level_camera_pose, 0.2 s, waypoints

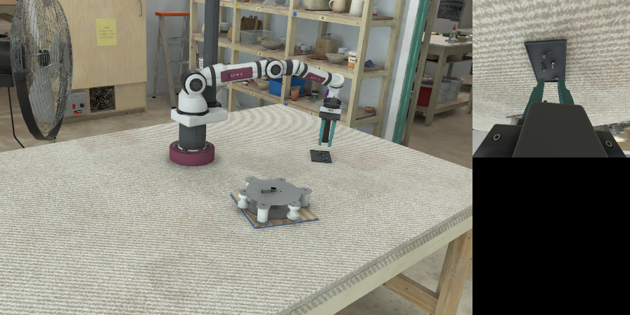R 381 599 1688, -14 90 -41, 96 2 -27, 25. Camera 1419, 2 37 93, 100 -6 0
R595650672486590459596502473025

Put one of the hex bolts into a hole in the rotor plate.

R596650676489590458597500475028
